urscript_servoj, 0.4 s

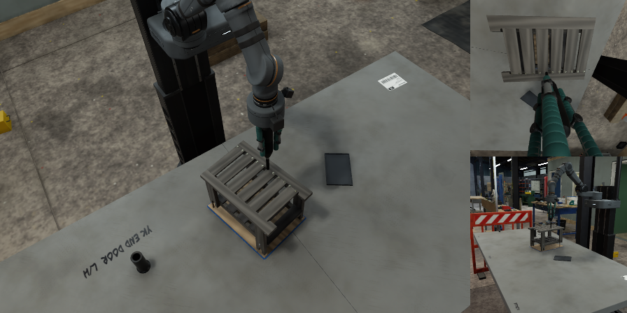R joints 19 -24 38 105 -11 42 30, 580 -20 332, 0 0 -100, -59 -81 0, 37. Torso joints 971. Base. Camera 1176 -417 1242, -54 26 -80, 53 84 -8
servoj([0.3289, -0.4111, 0.6617, 1.8395, -0.1895, 0.7391, 0.5170])
rq_move(181)
set_torso([0.971])
set_base([0.000, 0.000, 0.0000])

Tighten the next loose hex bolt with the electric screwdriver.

servoj([0.3287, -0.4093, 0.6765, 1.8356, -0.1844, 0.7268, 0.5175])
rq_move(215)
set_base([0.000, 0.000, 0.0001])
